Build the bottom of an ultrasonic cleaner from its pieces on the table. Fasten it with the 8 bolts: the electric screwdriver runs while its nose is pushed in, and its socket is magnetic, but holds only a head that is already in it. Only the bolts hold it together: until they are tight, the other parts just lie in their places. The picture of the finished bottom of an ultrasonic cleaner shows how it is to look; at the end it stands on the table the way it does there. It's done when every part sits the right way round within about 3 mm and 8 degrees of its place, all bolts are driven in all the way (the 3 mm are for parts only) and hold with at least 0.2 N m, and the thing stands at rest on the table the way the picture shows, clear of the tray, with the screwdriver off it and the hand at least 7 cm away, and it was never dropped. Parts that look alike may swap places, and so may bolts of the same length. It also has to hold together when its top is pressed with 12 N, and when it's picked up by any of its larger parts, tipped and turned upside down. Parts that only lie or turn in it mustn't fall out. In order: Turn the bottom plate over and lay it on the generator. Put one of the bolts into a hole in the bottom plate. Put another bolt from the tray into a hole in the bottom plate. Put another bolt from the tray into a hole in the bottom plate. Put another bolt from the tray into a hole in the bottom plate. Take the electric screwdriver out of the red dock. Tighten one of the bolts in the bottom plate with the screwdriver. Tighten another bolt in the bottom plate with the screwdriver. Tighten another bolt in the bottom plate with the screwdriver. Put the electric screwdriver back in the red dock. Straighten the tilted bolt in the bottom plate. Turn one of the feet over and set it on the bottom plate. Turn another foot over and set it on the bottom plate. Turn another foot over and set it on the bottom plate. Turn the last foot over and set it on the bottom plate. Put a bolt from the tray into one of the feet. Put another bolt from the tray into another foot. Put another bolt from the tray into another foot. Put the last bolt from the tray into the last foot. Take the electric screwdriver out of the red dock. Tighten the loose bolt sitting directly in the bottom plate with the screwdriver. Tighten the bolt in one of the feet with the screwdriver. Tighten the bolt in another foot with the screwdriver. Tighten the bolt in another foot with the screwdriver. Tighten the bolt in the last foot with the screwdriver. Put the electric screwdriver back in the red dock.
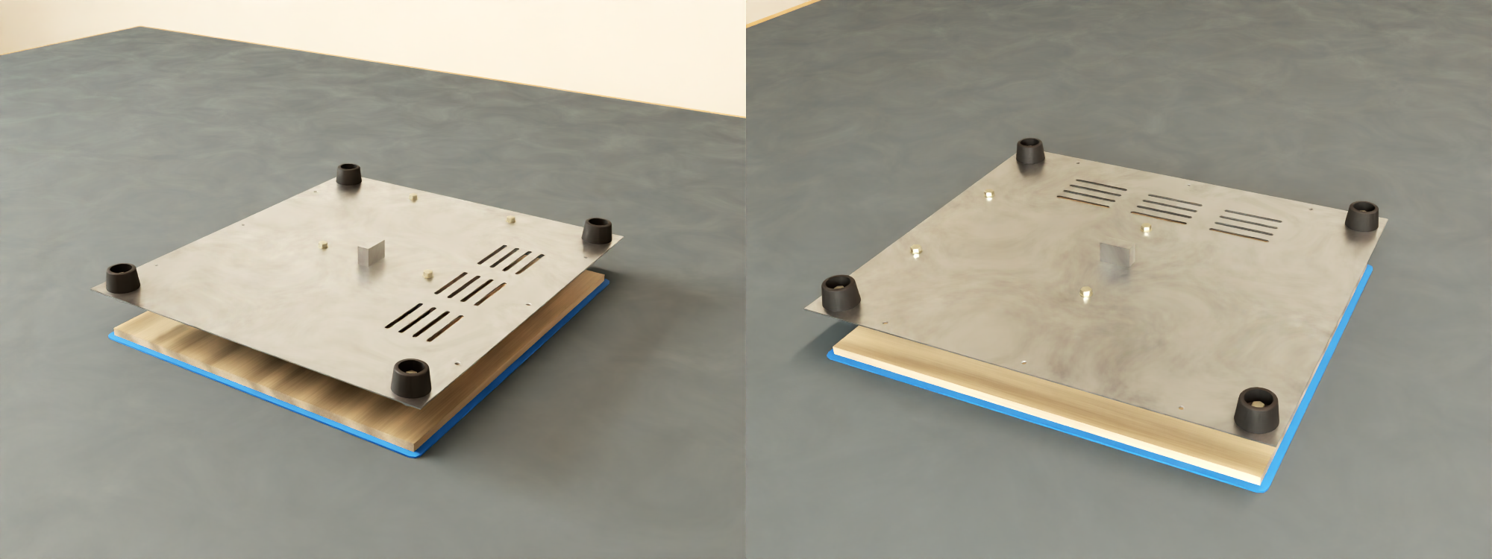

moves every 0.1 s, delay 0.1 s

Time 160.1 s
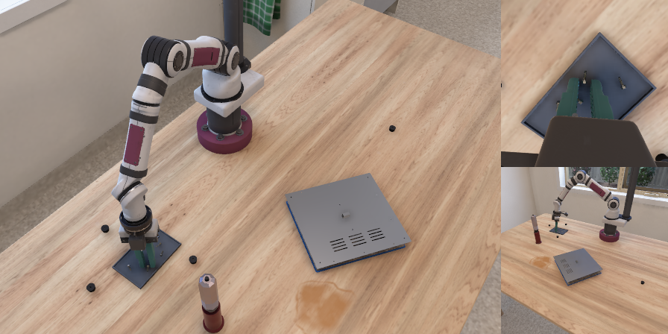C550 R436741377503599485400503496013

hold
hold
hold
hold
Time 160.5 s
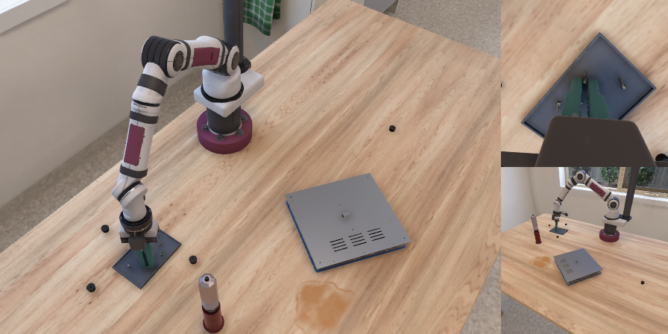C550 R436741377503599485400503496006

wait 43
R503495500
R507487502502501499500
R518484505505503497500
R531485508509504494500
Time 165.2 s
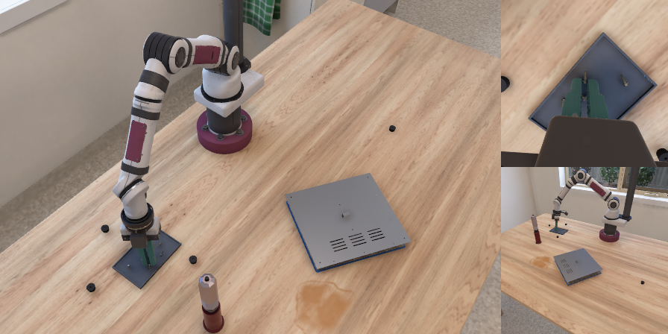C550 R438738378504599486400503497006

R542487513513506493500
R547486516515507493500
R550487518516507493500
R550489519516507492500
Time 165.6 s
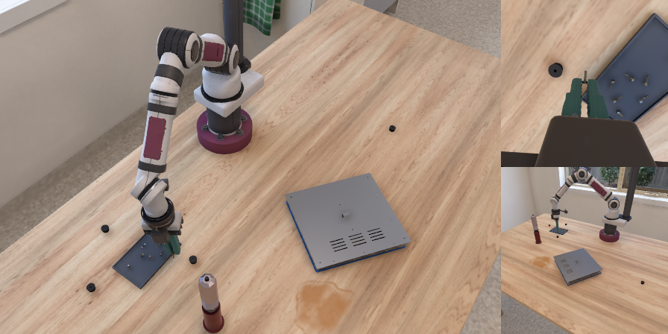C550 R455732383511599502401511507006

R550490519516507492500
R551491519517507493500
R551492519517507493500
R551492519517507493500
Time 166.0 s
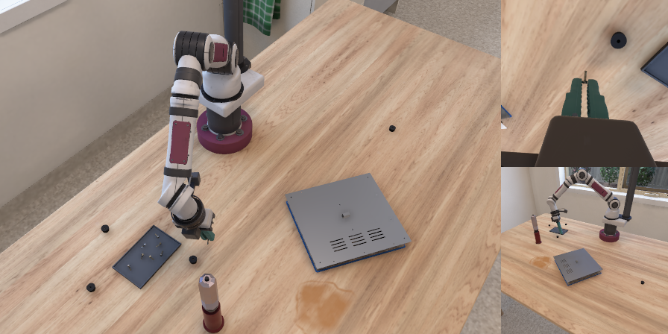C550 R476728390521595522403517520006

R551493519516507493500
R551495519516507493500
R551495519517507493500
R550494518517507493500
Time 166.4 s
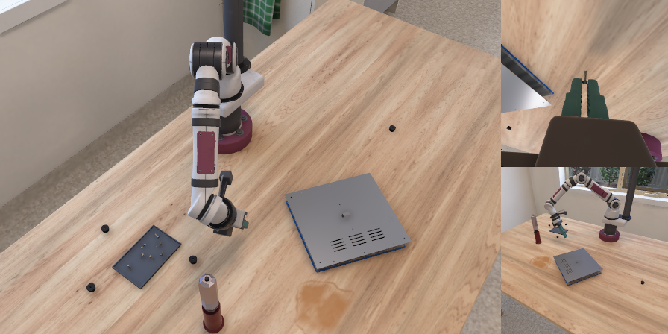C550 R496726397532586540408519533006

R551494516517507494500
R552495516517507494500
R552497517517507494500
R552499518517507493500
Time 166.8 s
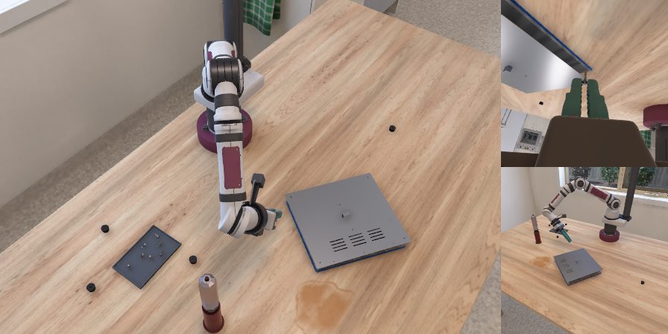C550 R520723404543570557413516547006

R552500518517507494500
R552500517516506494500
R551501517517507494500
R549502517517507494500
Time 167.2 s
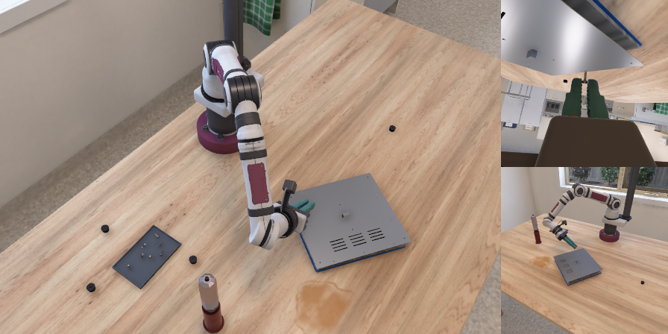C550 R538724410552554567417511555006

R545505516516506495500
R540507513514506496500
R528511509510505497500
R515514504505503498500
